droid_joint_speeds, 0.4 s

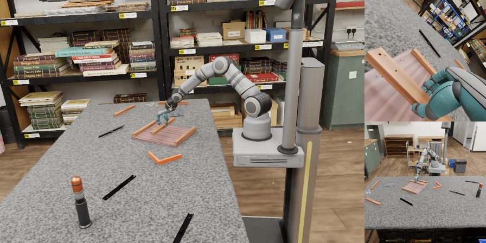R joints 40 44 20 88 -36 16 24, 577 -221 74, -1 0 -100, 93 -36 -1, 21, tips 13 22 104, 17 55 105, 3 56 105. Torso joints 505. Base. Camera 201 1428 743, 15 -92 -36, -99 -13 -6

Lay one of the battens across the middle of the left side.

[0.12, 0.07, 0.13, -0.09, -0.06, 0.08, -0.05, 0.93, 0.000, 0.000, 0.000, 0.000, 0.000, 0.000, 0.000, 0.000, 0.000, -0.001, 0.000, 0.000, 0.000]
